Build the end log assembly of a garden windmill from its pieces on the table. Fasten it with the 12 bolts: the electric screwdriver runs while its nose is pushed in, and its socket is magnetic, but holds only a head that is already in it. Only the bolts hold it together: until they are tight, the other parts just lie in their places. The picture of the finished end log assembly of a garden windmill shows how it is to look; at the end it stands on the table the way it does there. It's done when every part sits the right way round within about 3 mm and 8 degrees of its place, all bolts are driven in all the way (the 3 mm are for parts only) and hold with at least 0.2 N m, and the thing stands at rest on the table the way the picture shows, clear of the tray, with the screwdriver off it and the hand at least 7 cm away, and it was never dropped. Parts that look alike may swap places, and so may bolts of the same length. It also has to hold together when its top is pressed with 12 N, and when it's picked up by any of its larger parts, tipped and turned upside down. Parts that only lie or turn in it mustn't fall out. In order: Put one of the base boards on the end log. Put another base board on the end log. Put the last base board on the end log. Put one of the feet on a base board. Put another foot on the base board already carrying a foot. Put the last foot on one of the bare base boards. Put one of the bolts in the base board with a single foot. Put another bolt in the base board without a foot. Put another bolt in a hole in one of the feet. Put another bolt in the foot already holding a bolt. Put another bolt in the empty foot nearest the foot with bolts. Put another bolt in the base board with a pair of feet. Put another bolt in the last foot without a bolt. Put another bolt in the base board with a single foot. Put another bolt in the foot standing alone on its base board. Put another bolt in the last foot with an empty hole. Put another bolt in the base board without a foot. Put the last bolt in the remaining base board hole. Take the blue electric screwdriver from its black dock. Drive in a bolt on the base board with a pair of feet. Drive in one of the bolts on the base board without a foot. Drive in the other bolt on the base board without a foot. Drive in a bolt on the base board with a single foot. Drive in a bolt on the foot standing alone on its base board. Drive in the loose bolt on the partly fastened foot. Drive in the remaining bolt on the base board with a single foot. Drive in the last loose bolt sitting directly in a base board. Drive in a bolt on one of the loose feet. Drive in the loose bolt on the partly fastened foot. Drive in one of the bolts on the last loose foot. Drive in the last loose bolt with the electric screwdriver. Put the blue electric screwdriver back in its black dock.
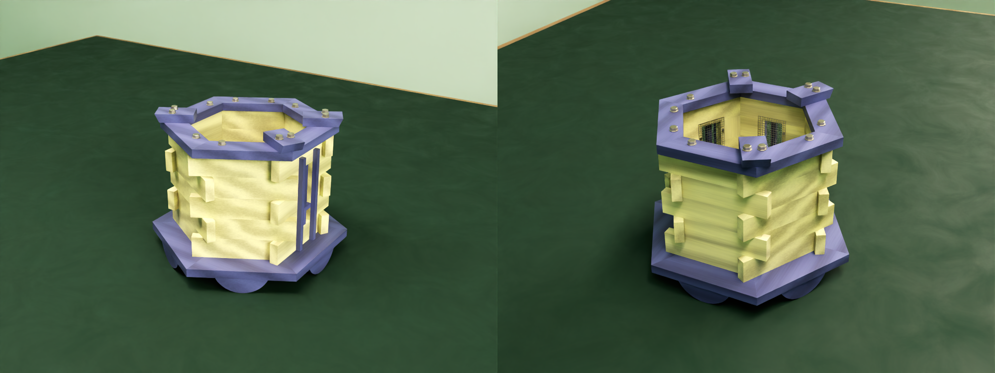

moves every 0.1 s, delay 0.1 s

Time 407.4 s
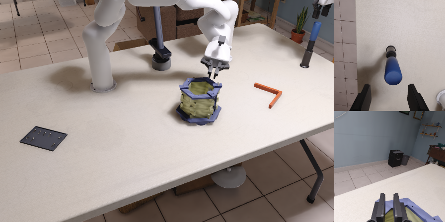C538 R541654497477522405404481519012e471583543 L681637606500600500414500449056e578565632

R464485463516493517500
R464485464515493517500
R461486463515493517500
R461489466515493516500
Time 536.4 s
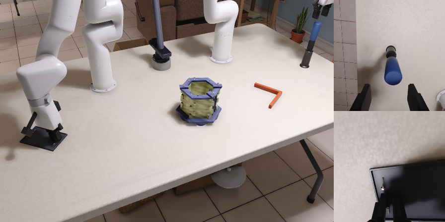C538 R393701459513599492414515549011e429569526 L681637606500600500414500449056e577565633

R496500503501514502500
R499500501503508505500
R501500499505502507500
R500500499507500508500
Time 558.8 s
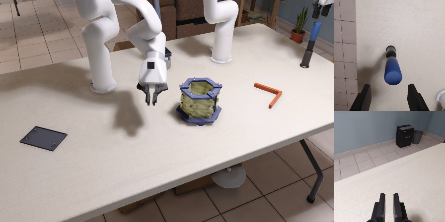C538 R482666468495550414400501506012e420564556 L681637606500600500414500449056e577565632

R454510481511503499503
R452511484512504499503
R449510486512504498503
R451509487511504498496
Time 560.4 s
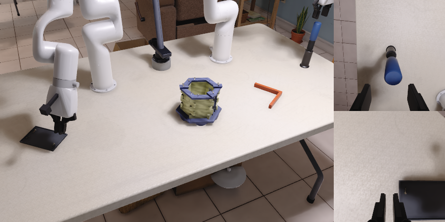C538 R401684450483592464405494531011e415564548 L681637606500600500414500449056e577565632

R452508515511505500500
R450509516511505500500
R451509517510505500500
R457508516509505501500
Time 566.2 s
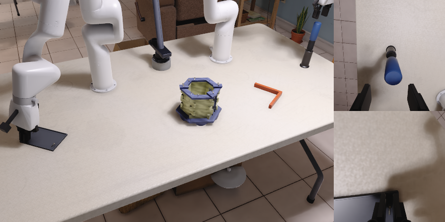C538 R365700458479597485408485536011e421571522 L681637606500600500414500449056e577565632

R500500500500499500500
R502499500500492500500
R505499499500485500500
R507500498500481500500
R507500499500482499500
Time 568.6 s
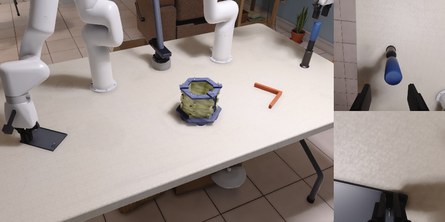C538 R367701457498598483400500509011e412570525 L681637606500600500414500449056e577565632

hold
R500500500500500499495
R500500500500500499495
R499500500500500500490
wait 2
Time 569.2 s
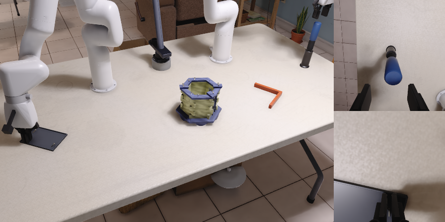C538 R367701457499598483400500509007e412570525 L681637606500600500414500449056e577565632

hold
hold
hold
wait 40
R501492501
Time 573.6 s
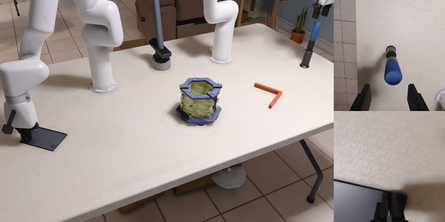C538 R367701457499598483400500509006e412570525 L681637606500600500414500449056e577565632

R501481500
R508471499501496498500
R519468501504491495500
R529465504505485493500
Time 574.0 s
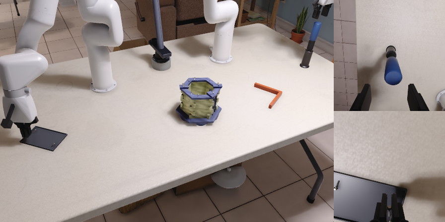C538 R369693457501599483400502505006e414568531 L681637606500600500414500449056e577565632

R535464506506482491500
R540464507507480490500
R541464507508479490500
R541464507508478489500
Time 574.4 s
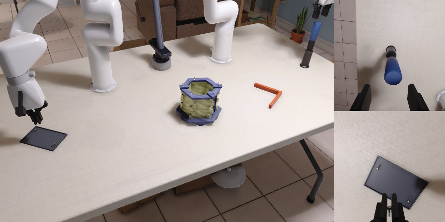C538 R384678460515599494403514481006e416565544 L681637606500600500414500449056e577565633

R540462506508478489500
R542463507507479488500
R544464507506479488500
R546469507505480487500
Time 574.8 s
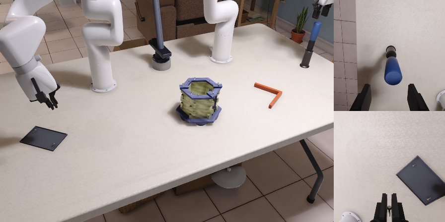C538 R400663463529595509415530456006e418564550 L681637606500600500414500449056e577565632

R550474505504480485500
R551484506503481484500
R554493507502481483500
R554499508501482483500
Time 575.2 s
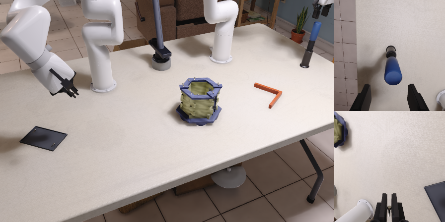C538 R420654466542588523438546437006e419564549 L681637606500600500414500449056e577565632

R554501509501483483500
R556500509500483482500
R555499508499484482500
R555499508498485481500
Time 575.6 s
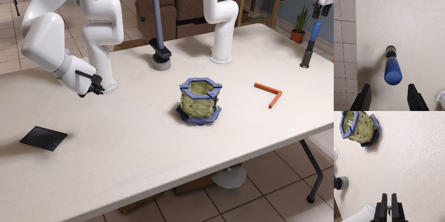C538 R442654470555576535467558425006e420564545 L681637606500600500414500449056e577565632

R554499509498485481500
R552500509498486480500
R554499508498487480500
R554498507497488480500
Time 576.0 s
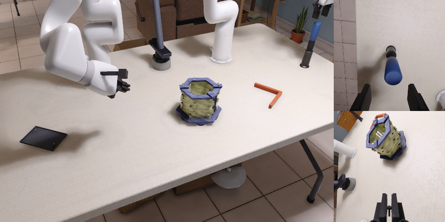C538 R464654473564561546500560420006e422565539 L681637606500600500414500449056e577565632

R556498507497488479500
R555499507496489479500
R553500508496490479500
R555500509496491478500
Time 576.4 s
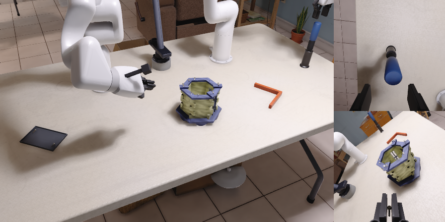C538 R487653476571544555531551420006e426567531 L681637606500600500414500449056e577565632

R554501508496493478500
R555502509496494478500
R553501508495495478500
R552502508495495477500
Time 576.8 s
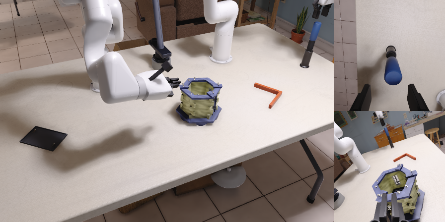C538 R509653480575525562553534422006e431572521 L681637606500600500414500449056e577565632

R553502508495496477500
R550504508496496478500
R546504506496496480500
R536507504496497484500
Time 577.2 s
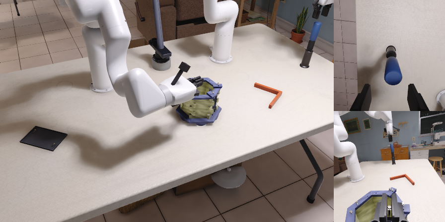C538 R530654484575505566566510425006e438579511 L681637606500600500414500449056e577565632

R522510503498499490500
R509514500499501495500
R504517501 L500500500
R502513500500500500500
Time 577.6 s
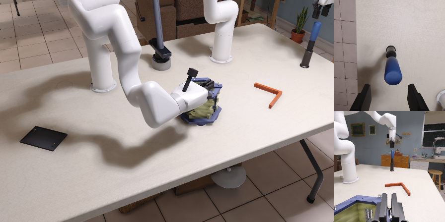C538 R539658485574497568568499426006e443587503 L681637606500600500414500449056e577565632

hold
hold
hold
hold
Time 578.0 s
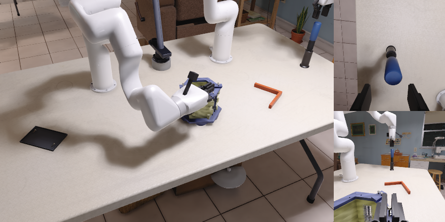C538 R539661485573497568568499426006e444589502 L681637606500600500414500449056e577565632

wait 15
R500501500
R499503500
R499505500
R499505500
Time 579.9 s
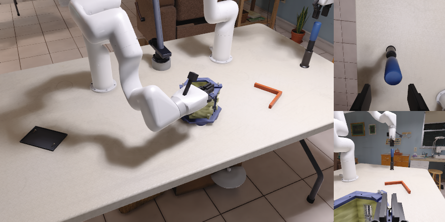C538 R539662485573497568568499427006e444589502 L681637606500600500414500449056e577565632

R500505500
R500504500
R500504500
R500503500
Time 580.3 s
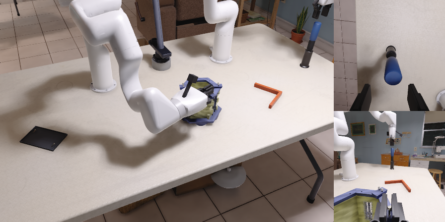C538 R539664485573497568568499426006e444590501 L681637606500600500414500449056e577565632

R500504500
R500503500
R500503499
hold
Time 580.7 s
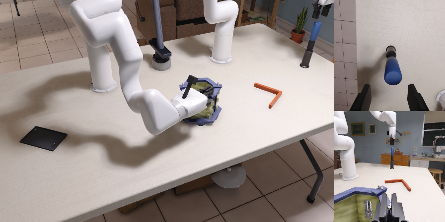C538 R539665485573497568568499426006e445591500 L681637606500600500414500449056e577565632

hold
hold
hold
hold
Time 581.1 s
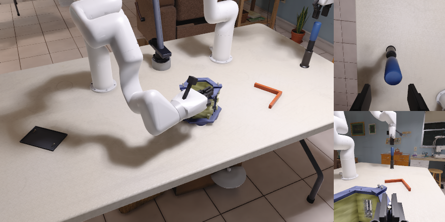C538 R539665485573497568568499426006e445592500 L681637606500600500414500449056e577565632

hold
hold
hold
hold
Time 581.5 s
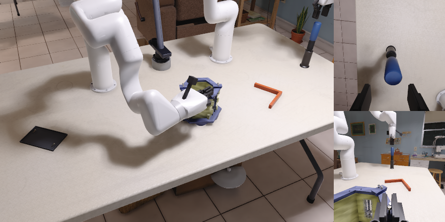C538 R539665485573497568568499426006e445592500 L681637606500600500414500449056e577565632

hold
hold
hold
hold
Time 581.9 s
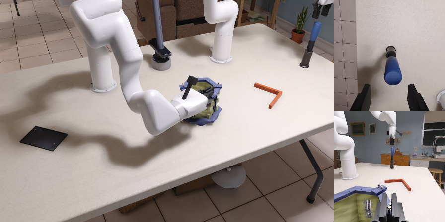C538 R539665485573497568568499426006e445591500 L681637606500600500414500449056e577565632

hold
hold
hold
hold
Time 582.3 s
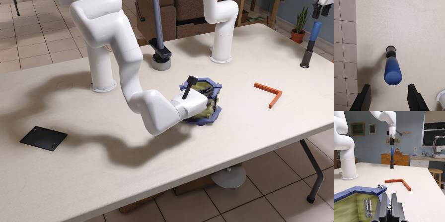C538 R539665485573497568568499426006e445591500 L681637606500600500414500449056e577565632

hold
R500500500500500500515
R500500500500500500506
hold
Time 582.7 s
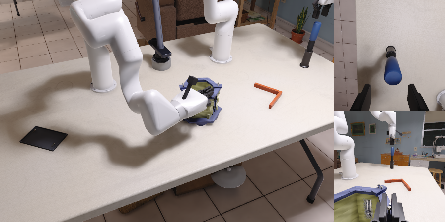C538 R539665485573497568568499426006e445592500 L681637606500600500414500449056e577565632

hold
hold
hold
hold
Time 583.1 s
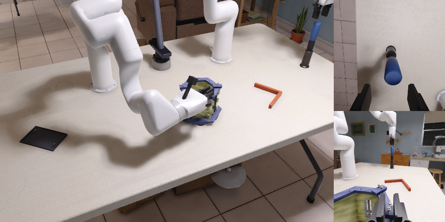C538 R539665485573497568568499426012e445592500 L681637606500600500414500449056e577565632

hold
hold
hold
hold
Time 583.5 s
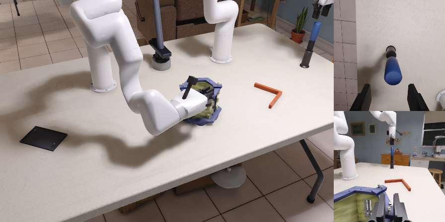C538 R539665485573497568568499426012e445592500 L681637606500600500414500449056e577565632

hold
hold
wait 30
R500493500
R500482500500500501500
